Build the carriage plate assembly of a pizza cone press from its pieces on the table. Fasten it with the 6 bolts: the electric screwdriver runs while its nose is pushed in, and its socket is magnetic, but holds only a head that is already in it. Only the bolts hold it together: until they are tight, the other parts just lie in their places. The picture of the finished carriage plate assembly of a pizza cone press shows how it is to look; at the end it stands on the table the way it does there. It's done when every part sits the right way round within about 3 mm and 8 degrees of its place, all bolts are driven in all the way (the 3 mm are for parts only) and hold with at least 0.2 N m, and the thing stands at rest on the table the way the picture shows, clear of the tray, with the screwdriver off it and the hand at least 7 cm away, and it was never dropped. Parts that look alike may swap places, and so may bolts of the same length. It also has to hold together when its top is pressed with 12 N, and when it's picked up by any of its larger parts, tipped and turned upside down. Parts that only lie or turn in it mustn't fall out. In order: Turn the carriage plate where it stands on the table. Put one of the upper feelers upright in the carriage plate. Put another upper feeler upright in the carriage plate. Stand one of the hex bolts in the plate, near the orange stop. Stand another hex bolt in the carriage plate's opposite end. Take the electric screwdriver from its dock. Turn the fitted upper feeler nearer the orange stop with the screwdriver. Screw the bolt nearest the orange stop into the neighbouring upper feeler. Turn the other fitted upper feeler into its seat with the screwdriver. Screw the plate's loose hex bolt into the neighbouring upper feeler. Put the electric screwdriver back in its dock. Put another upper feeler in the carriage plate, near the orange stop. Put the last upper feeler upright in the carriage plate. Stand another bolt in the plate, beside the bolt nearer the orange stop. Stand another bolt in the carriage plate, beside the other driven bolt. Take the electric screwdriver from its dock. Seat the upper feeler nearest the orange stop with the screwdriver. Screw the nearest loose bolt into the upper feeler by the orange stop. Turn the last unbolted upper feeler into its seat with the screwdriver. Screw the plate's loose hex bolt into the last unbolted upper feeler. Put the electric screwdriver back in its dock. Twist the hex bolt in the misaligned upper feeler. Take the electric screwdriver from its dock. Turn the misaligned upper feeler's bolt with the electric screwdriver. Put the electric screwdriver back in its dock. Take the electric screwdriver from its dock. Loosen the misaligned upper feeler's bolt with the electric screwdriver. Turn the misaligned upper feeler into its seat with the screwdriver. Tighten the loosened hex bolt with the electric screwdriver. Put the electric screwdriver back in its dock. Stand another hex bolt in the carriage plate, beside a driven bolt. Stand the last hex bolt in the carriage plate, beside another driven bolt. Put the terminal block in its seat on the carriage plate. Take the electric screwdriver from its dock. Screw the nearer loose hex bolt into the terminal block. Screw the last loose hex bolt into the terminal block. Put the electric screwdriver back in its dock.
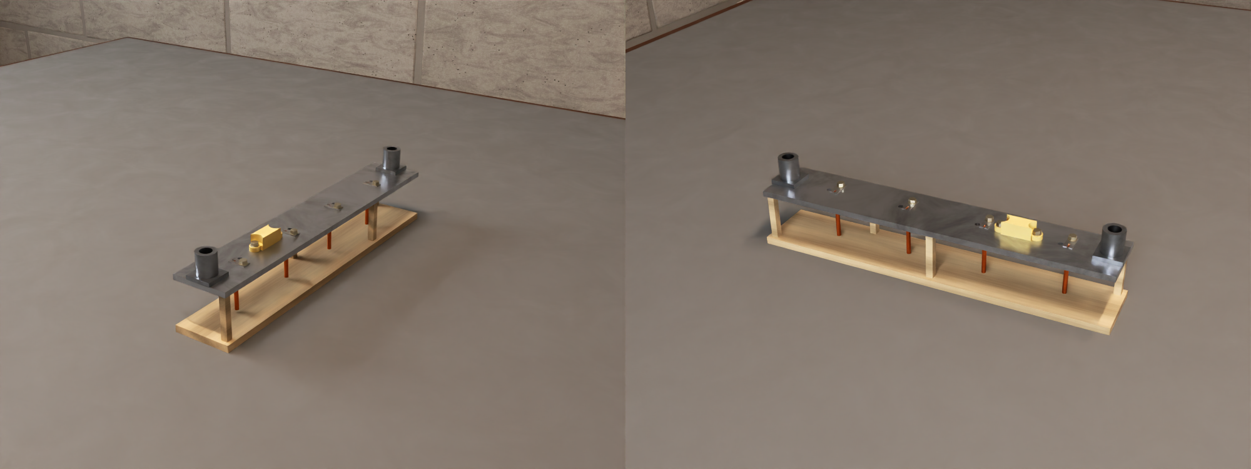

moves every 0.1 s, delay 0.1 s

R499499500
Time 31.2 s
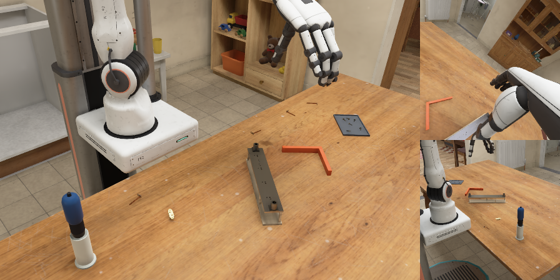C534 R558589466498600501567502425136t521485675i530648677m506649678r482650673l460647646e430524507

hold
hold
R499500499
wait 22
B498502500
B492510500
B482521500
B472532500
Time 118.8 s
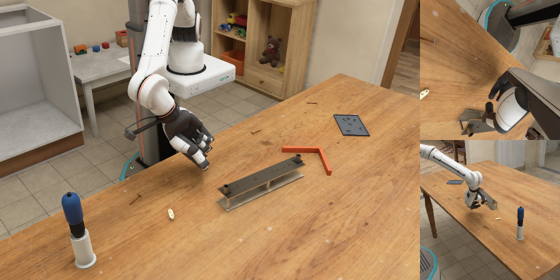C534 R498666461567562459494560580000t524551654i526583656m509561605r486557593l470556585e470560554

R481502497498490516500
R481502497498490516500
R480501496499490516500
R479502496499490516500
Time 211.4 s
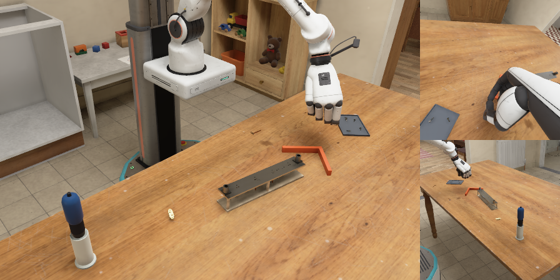C534 R601656515525594525491528404000t525557655i526576656m509562597r486558586l470557578e514539593

R477499478501491499500
R478500478500491499500
R479499477499491499500
R480497477498490498500
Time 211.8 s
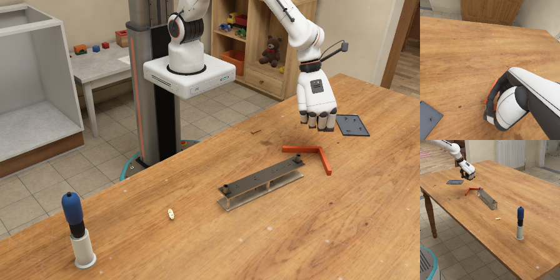C534 R592657506521593530505530405000t525557655i526576656m509562597r486558586l470557578e510539587

R478498477498490498500
R477499478497491498500
R477499479496491498500
R478499480495491498500
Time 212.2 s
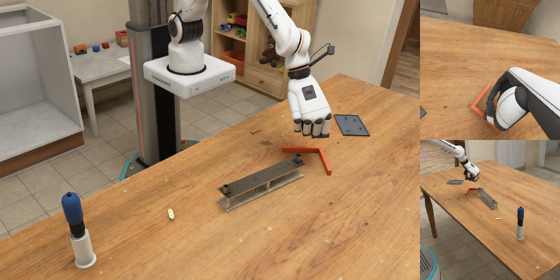C534 R582656494519593531522527406000t525557655i526576656m509562597r486558586l470557578e505540583

R481500480495491499500
R481501480494492499500
R481500479493492499500
R479501479493492499500
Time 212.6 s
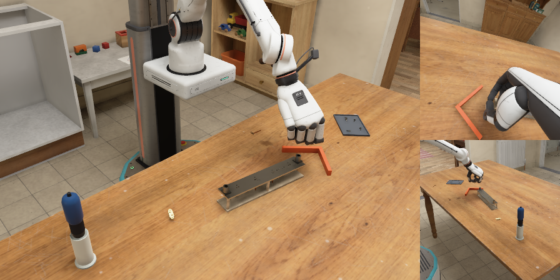C534 R575656486516595527535520408000t525557655i526576656m509562597r486558586l470557578e502541579

R480503481493492500500
R480506482492492501500
R481507481492492501500
R482509482492493501500
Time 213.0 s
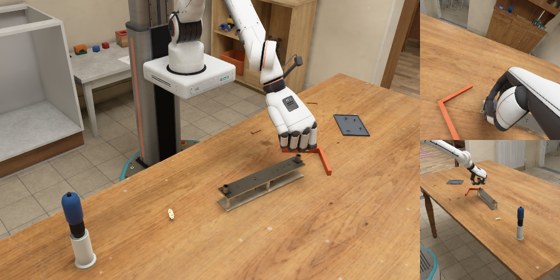C534 R566658476514597519546511412000t525557655i526576656m509562597r486558586l470557578e499543575

R485510486494496501500
R488511490
R494508496499500500500
R498505500
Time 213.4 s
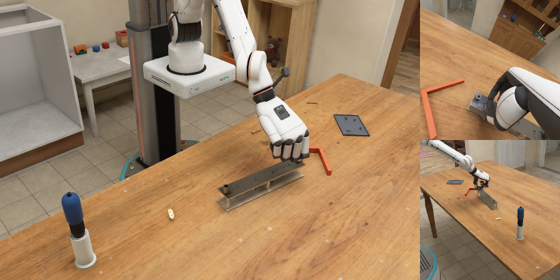C534 R559663468510599511554503416000t525557655i526576656m509562597r486558586l470557578e497545571

hold
hold
hold
hold
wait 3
